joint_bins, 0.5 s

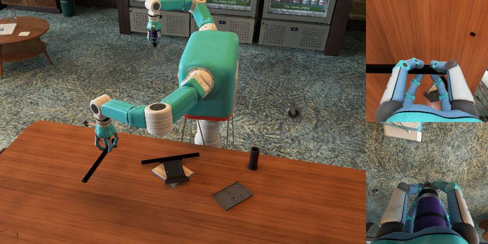R joints 69 91 -49 117 107 -98 82, 375 -378 260, -2 1 -100, 80 -59 -2, 22, tips 0 -15 122, 18 0 122, 0 21 122, -18 0 122. L joints 47 95 -51 112 -85 79 -21, 383 462 138, 0 -1 -100, 62 -79 0, 22, tips 0 17 123, 17 0 122, 0 -19 123, -19 0 123. Torso joints 398. Base. Camera -140 1621 1156, 14 -80 -58, -98 -18 1

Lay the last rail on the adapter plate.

138 104 125 119 121 120 131 15 128 128 128 128 128 128 128 128 128 128 128 128 113 154 127 136 139 109 123 14 128 128 128 128 128 128 128 128 129 128 129 127 128 125 121 166
